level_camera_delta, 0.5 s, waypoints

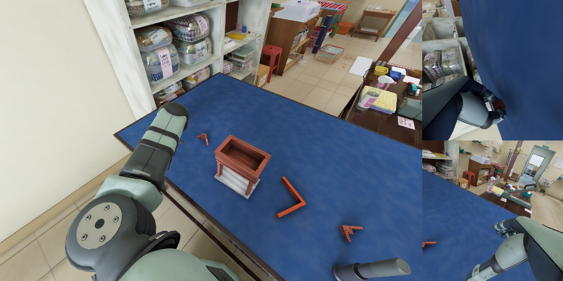R 686 358 -37, -39 87 32, 64 0 77, 81, tips 13 -10 103, 18 89 104, 3 89 105, -11 90 102. L -240 660 687, -66 71 27, -37 0 -93, 6, tips 13 -26 104, 13 -53 105, 5 -37 55, -9 -36 48. Base. Head 39 48. Camera 1442, 0 74 67, 100 0 0

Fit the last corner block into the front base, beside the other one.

R500500500500500500500 L498487500505482463494t500496499i500504499m500499498r500500499 B500500500
